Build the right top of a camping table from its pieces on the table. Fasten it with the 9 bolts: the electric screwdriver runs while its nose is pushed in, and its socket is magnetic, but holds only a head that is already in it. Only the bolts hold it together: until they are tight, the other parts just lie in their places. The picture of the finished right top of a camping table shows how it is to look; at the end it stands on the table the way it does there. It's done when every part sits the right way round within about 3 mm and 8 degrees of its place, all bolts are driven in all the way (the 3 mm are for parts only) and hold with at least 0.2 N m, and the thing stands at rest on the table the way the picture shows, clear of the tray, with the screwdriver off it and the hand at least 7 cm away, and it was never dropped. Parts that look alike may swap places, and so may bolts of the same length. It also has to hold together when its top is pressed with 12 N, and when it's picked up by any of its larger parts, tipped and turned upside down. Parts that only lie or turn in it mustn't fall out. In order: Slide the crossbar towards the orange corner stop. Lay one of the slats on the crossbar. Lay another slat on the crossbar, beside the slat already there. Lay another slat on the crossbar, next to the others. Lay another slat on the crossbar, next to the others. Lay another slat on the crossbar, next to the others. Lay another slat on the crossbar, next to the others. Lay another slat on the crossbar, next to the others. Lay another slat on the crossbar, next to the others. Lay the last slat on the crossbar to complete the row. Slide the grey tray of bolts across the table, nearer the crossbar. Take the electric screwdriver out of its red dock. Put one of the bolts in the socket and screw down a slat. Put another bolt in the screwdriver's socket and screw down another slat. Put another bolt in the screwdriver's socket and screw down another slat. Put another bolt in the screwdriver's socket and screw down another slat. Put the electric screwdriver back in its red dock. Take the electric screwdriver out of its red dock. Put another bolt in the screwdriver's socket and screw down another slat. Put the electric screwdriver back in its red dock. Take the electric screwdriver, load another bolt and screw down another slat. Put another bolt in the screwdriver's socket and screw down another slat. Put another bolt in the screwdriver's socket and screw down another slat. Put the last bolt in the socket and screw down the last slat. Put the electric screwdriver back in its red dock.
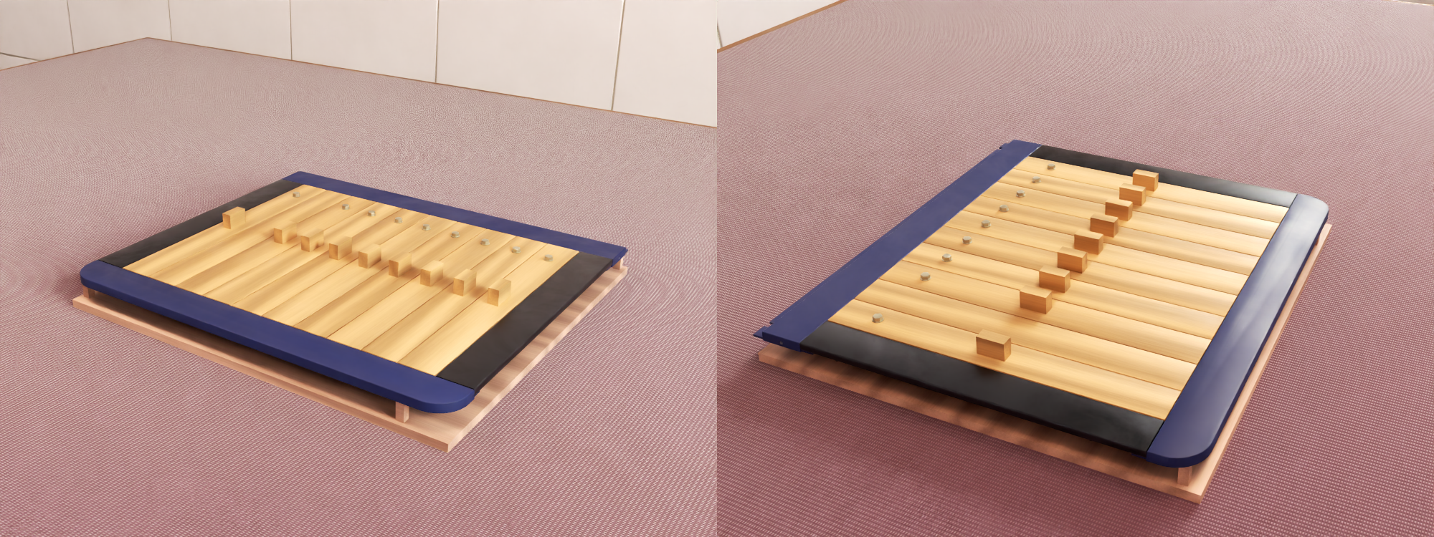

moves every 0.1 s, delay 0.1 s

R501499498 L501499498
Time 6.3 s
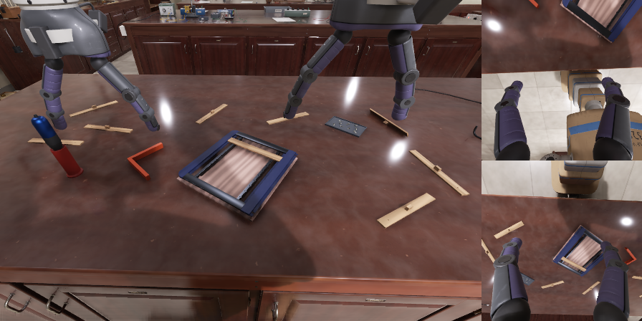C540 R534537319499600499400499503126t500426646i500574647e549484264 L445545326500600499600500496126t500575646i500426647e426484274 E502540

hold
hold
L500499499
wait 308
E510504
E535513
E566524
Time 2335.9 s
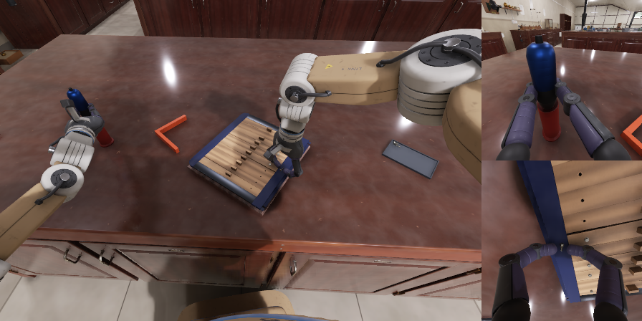C550 R531633351499600500437499577014t500485630i500515631e565541315 L386605388472513595596496529017t500491650i500457657e396591267 E492550

Lt502449453i498569482
R501500498 Lt502449455i498569482
R501501499 Lt502449453i498569482
Lt502449455i498569482
R501498498 Lt502449453i498569482
Lt502449455i498569482
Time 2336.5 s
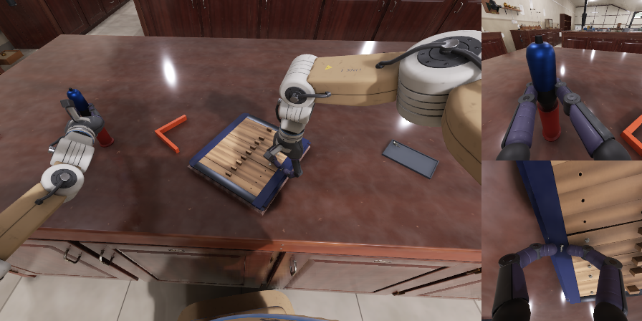C550 R531634351499600500437499577014t500485629i500515630e565541315 L386605388472513595596496529017t500491650i500457657e396591267 E492550

Lt502449453i498569482
R501499499 Lt502449455i498569482
Lt502449453i498569482
Lt502449455i498569482
Lt502449453i498569482
Lt502449455i498569482
Lt502449453i498569482
Lt502449455i498569482
Lt503449453i498569482
Lt502449455i498569482
R501500498i500498499 Lt503449453i498569482
Rt500503499i500495498 Lt502449455i498569482
Rt500504498i500493497 Lt503449453i498569482
R501500499t500504498i500494497 Lt502449455i498569482
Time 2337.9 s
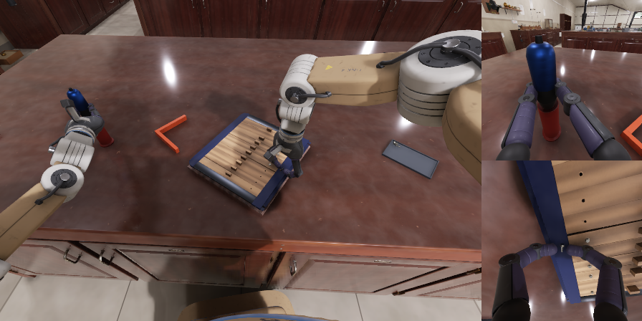C550 R531634350499600500437499577009t500486629i500512629e565541315 L386605388472513595596496529017t500491650i500457657e396591267 E492550

R501499499t500503499i500496498 Lt503449453i498569482
R501498498t500502500i500497500 Lt502449455i498569482
Rt500502500 Lt503449453i498569482
Ri500498500 Lt503449455i498569482
Lt503449453i498569482
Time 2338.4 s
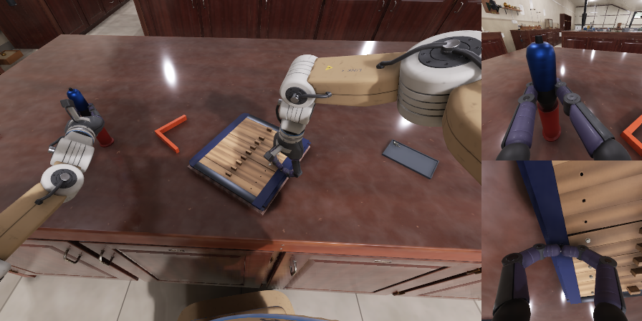C550 R531634350499600500437499577000t500490628i500507628e565541315 L386605388472513595596496529017t500491650i500457657e396591267 E492550

Rt500497502i500505503 Lt503449455i498569482
Rt500498502i500504503 Lt503449453i498569482
Lt503449455i498569482
R501500499t500504501i500496501 Lt503449453i498569482
Lt503449455i498569482
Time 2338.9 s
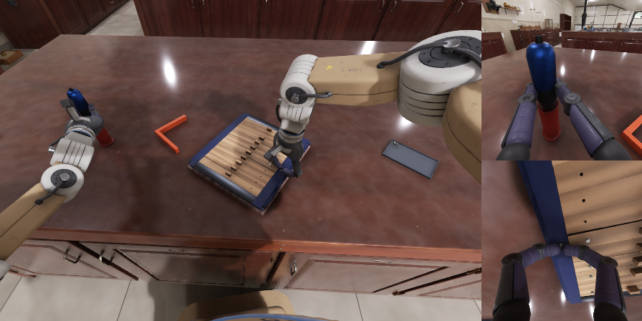C550 R531634350499600500437499577004t500489629i500509630e565541315 L386605388472513595596496529017t500491650i500457657e396591267 E492550

R501500498t500504501i500496501 Lt503449453i498569482
Rt500499500i500500501 Lt503449455i498569482
Rt500501499i500497498 Lt503449453i498569482
Rt500502498i500496497 Lt503449455i498569482
R501500498i500496498 Lt503449453i498569482
